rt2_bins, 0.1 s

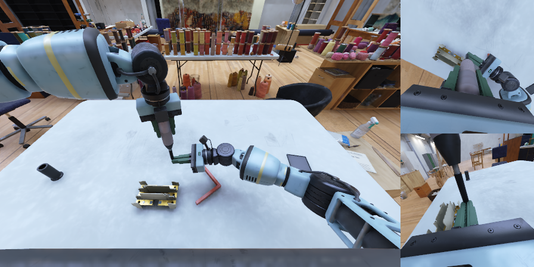R 484 104 134, -1 99 -17, 100 1 0, 3. L 485 113 297, 0 1 -100, 32 -95 -1, 36. Base. Head 0 45. Camera 171 0 603, 71 0 -71, 0 -100 0

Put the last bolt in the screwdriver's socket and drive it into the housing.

0 128 128 128 128 128 128 255 128 128 128 128 128 128 254 128 128 128 128 128
